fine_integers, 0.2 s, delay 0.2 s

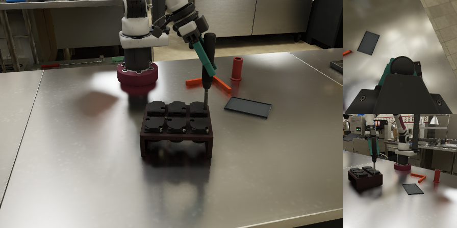R 471 145 216, 22 46 -86, 91 -41 1, 30. Camera 1201 -133 531, -84 19 -51, 22 98 1
47103,14496,21626,-23406,-15209,-6461,3008

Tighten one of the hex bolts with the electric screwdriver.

47125,14469,21436,-23438,-15249,-6472,57
